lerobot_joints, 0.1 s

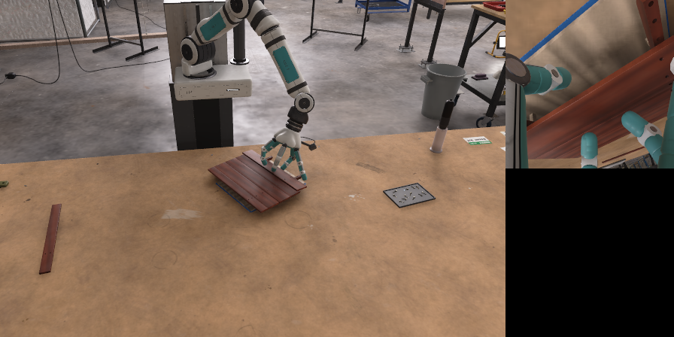R joints -40 45 98 -40 50 129, 544 252 47, 25 -43 -87, 44 -75 50, 67, tips 0 -41 143, 112 -36 130, 25 34 145, -25 34 144, -113 -37 129. Torso joints 635. Base. Camera 1743 0 864, -82 11 -56, 14 99 0
{"j1.pos": -40.4, "j2.pos": 44.8, "j3.pos": 98.0, "j4.pos": -40.0, "j5.pos": 50.2, "j6.pos": 129.2, "grip.pos": 43, "thumb_x.pos": 0.0, "thumb_y.pos": -40.6, "thumb_z.pos": 143.5, "index_x.pos": 111.8, "index_y.pos": -36.1, "index_z.pos": 130.2, "middle_x.pos": 24.6, "middle_y.pos": 34.4, "middle_z.pos": 144.6, "ring_x.pos": -25.0, "ring_y.pos": 33.7, "ring_z.pos": 144.4, "little_x.pos": -112.8, "little_y.pos": -36.9, "little_z.pos": 129.1, "t1.pos": 635.4, "forward.pos": 0.0, "left.pos": 0.0, "turn_left.pos": 0.0}

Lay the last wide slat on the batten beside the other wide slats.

{"j1.pos": -41.2, "j2.pos": 43.7, "j3.pos": 98.1, "j4.pos": -39.1, "j5.pos": 51.3, "j6.pos": 128.9, "grip.pos": 43, "thumb_x.pos": 0.0, "thumb_y.pos": -42.5, "thumb_z.pos": 144.6, "index_x.pos": 113.0, "index_y.pos": -36.3, "index_z.pos": 128.8, "middle_x.pos": 24.4, "middle_y.pos": 34.4, "middle_z.pos": 144.7, "ring_x.pos": -25.0, "ring_y.pos": 33.6, "ring_z.pos": 144.5, "little_x.pos": -113.0, "little_y.pos": -37.1, "little_z.pos": 128.9, "t1.pos": 635.4, "forward.pos": 0.0, "left.pos": 0.0, "turn_left.pos": 0.0}
